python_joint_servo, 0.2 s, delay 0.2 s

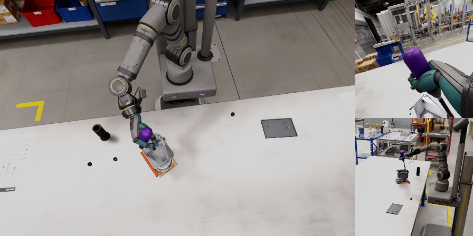R joints 45 7 10 106 73 50 -28, 526 -114 263, 38 76 -52, 88 -47 -4, 0, tips 14 46 99, 20 47 102, 4 35 100. Torso joints 431. Base. Camera 757 -41 870, -46 0 -89, 9 100 -4
arm.servo_j([0.787, 0.130, 0.176, 1.850, 1.276, 0.881, -0.484])
arm.gripper.move(0.000)
arm.move_thumb(0.014, 0.046, 0.099)
arm.move_index(0.020, 0.047, 0.102)
arm.move_middle(0.004, 0.035, 0.100)
torso.move(0.431)
base.move(0.000, 0.000, 0.000)

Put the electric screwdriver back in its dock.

arm.servo_j([0.872, 0.150, 0.129, 1.801, 1.407, 1.086, -0.460])
arm.move_thumb(0.018, 0.049, 0.098)
arm.move_index(0.018, 0.045, 0.101)
arm.move_middle(0.004, 0.038, 0.102)
